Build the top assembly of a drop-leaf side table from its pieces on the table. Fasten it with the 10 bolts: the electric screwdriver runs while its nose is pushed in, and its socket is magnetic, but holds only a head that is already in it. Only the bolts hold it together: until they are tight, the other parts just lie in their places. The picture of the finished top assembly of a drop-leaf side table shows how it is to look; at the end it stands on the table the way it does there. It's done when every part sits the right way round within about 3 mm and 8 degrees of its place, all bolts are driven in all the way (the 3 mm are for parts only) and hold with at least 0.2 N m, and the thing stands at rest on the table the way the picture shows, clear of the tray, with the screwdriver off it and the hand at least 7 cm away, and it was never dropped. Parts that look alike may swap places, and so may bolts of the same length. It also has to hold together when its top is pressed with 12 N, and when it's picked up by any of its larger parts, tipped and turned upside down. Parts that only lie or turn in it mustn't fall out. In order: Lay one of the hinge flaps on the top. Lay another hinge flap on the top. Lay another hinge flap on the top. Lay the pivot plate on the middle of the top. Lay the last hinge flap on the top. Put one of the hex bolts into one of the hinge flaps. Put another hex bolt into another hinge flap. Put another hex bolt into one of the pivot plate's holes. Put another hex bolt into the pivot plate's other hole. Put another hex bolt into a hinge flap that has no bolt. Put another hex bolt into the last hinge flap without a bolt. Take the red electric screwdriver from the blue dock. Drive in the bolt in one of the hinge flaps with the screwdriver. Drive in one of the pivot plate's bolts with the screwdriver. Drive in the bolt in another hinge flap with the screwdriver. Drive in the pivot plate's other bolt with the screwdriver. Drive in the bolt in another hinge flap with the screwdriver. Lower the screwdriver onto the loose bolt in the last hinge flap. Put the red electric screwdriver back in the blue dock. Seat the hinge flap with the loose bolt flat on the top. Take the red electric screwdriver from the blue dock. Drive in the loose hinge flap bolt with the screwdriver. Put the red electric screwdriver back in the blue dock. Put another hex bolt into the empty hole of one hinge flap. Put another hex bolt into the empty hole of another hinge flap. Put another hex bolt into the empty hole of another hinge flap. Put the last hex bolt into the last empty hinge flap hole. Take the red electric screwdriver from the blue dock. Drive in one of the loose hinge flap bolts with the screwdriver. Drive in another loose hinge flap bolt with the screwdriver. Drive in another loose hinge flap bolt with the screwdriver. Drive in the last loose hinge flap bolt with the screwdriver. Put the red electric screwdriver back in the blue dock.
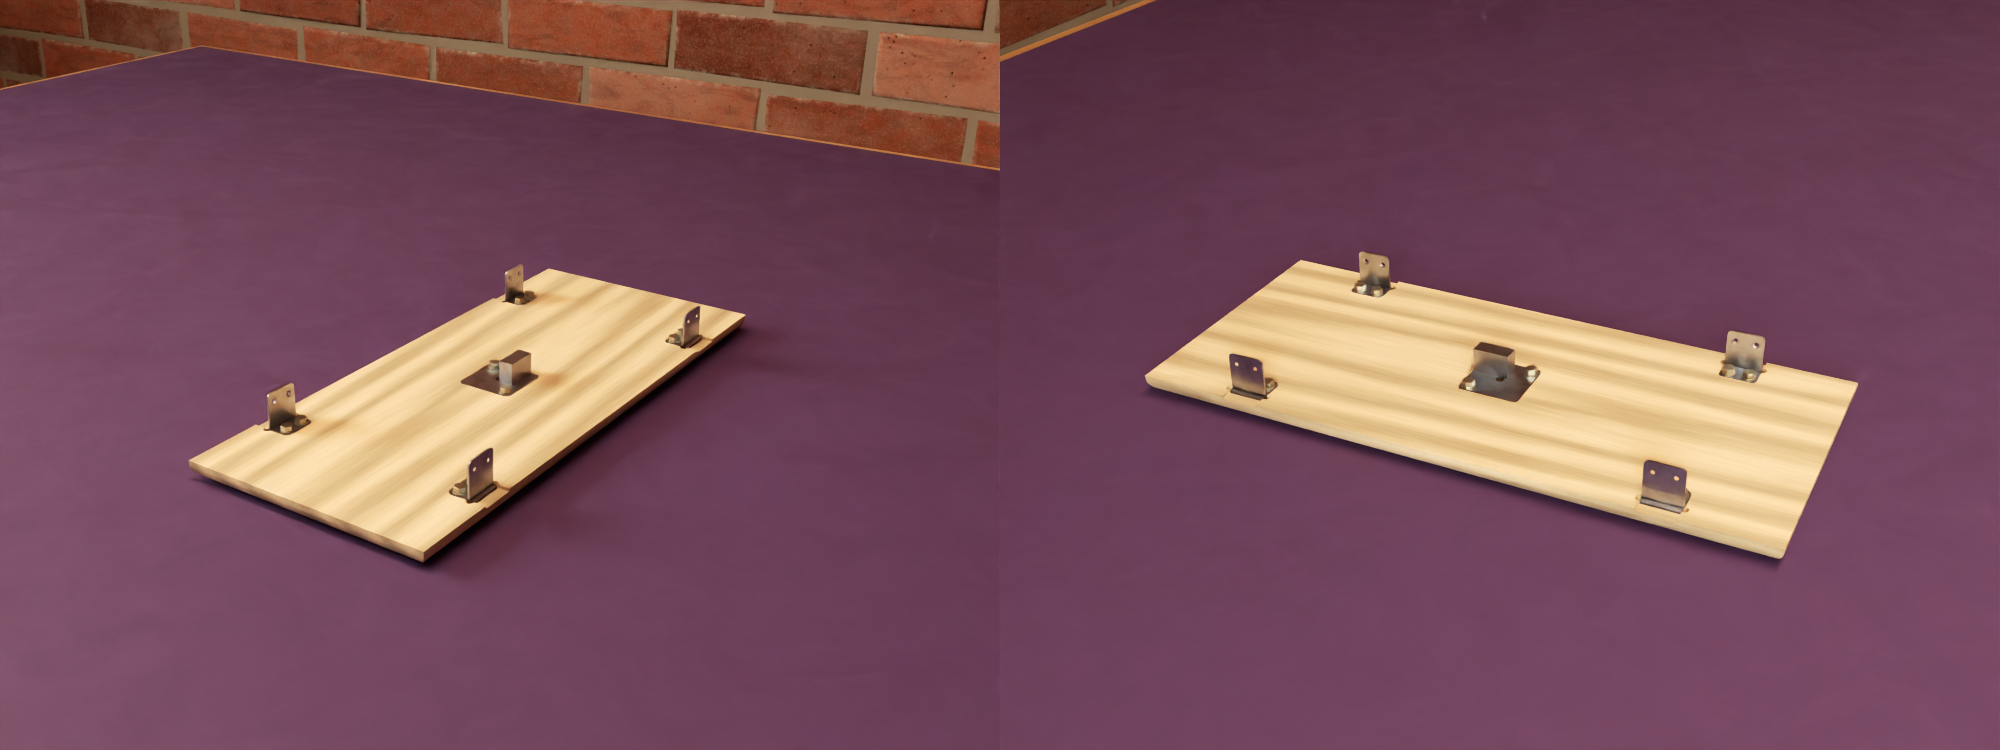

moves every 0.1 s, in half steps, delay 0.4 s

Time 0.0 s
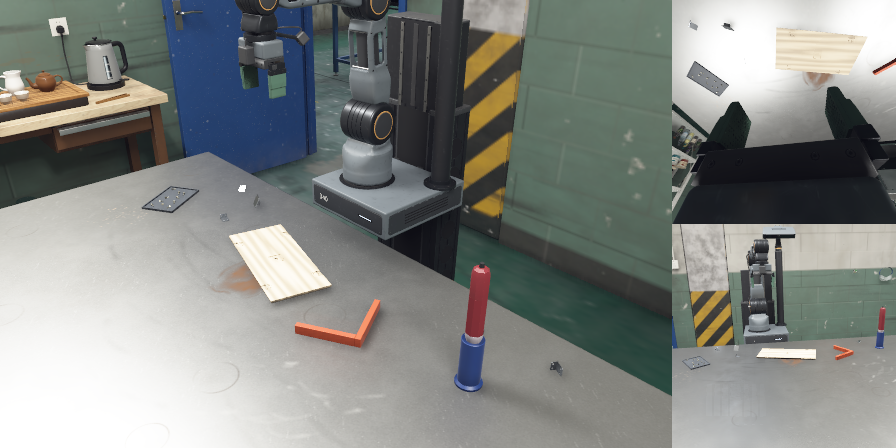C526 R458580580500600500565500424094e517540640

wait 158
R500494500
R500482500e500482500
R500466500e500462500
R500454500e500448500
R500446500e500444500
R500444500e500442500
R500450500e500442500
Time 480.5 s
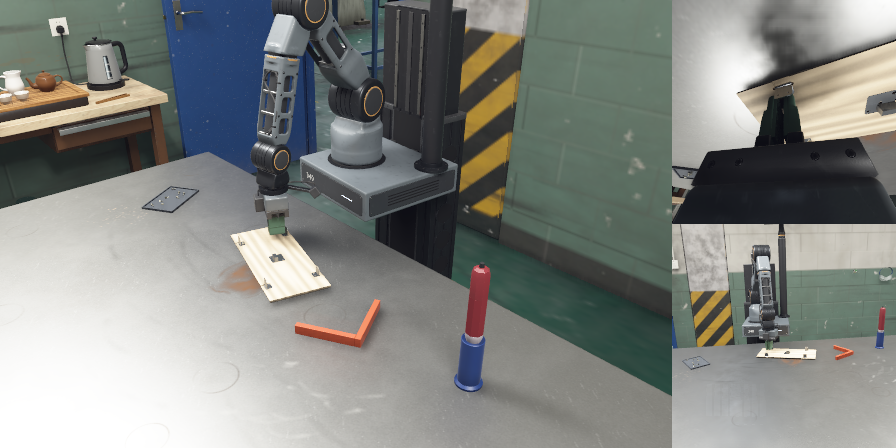C526 R460667576500600500526500403005e479537597

hold
R500504500
hold
hold
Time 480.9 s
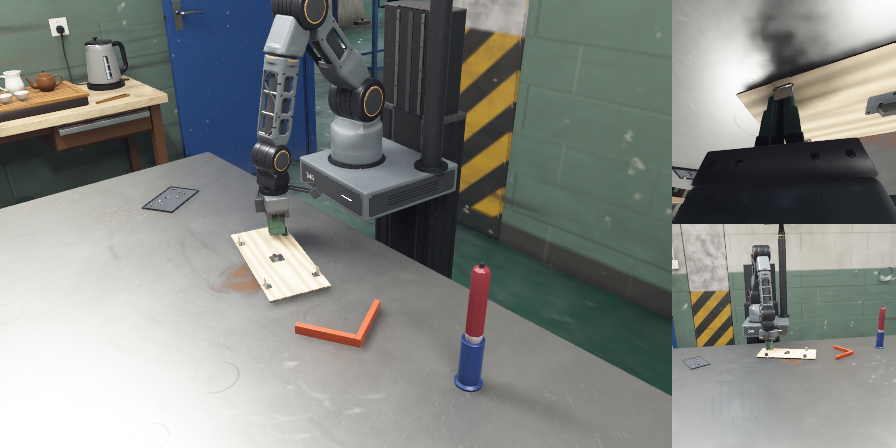C526 R461667576500600500526500403005e479537597

hold
hold
hold
hold
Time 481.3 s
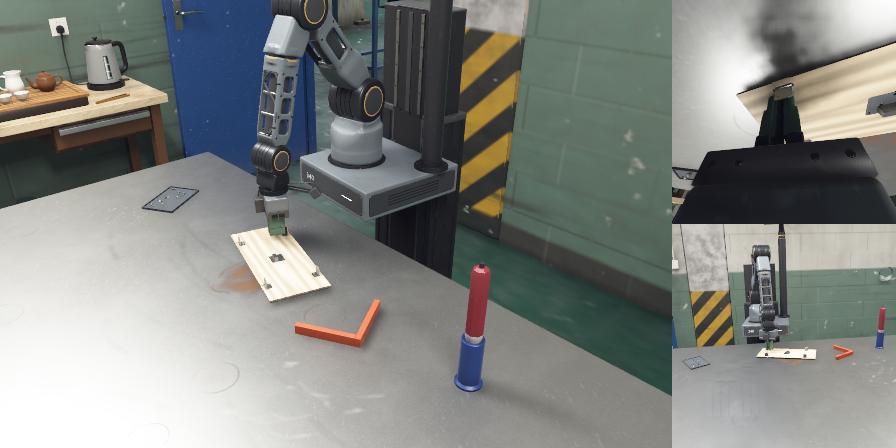C526 R461667576500600501526500403005e479537597

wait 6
R499502502
R499500502500500500514
R500500500500500500505
R500500500
hold
hold
hold
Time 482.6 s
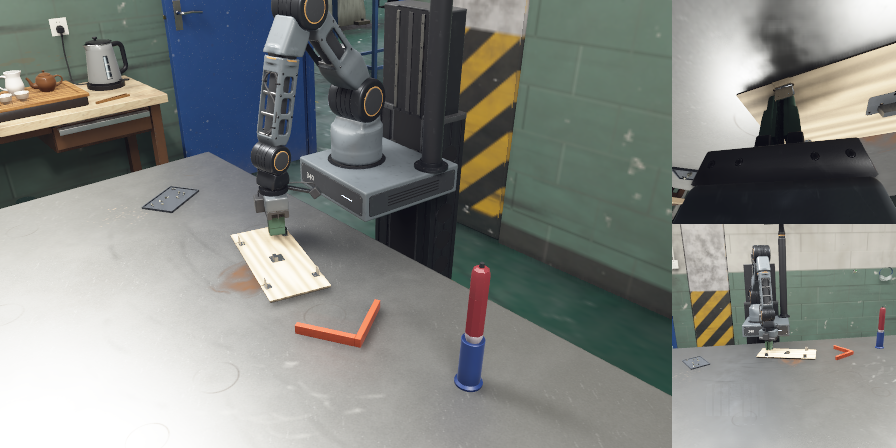C526 R460667576500600500526500403005e479537597

R500496500
R500486500
R500476500
R500472500
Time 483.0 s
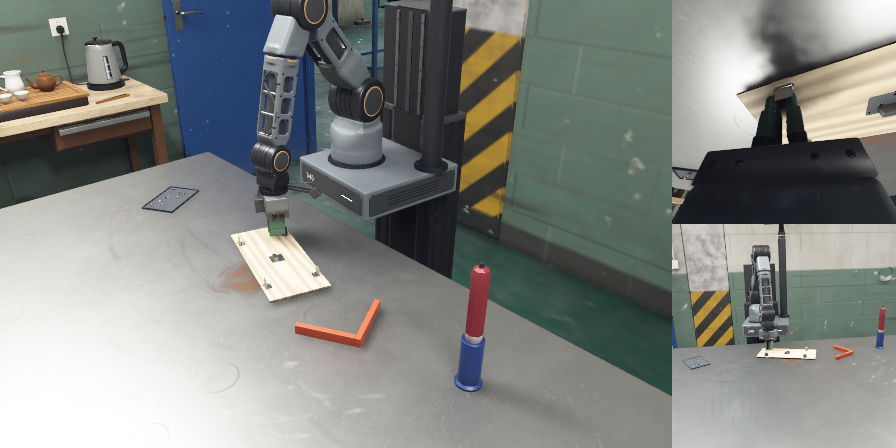C526 R460667576500600501526500403010e479537597

R500474500
R500484500
hold
hold
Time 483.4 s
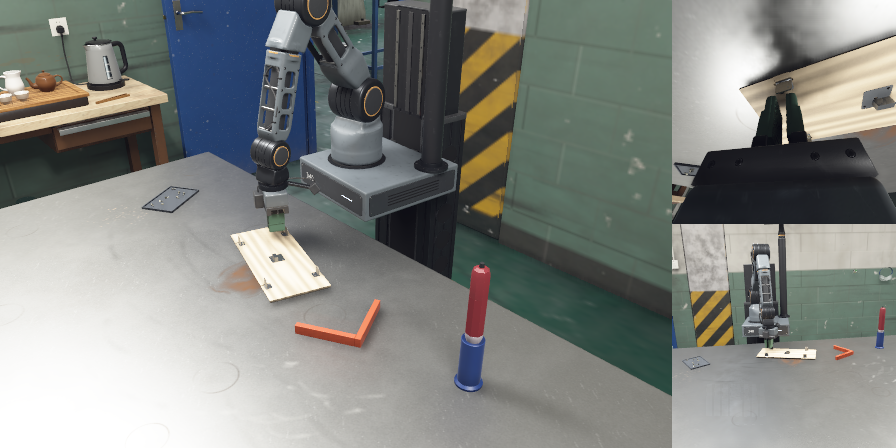C526 R460663576500600501526500403010e482535600

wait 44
R500494500
R497486501
R484478507500508500500
R468474516501516498500
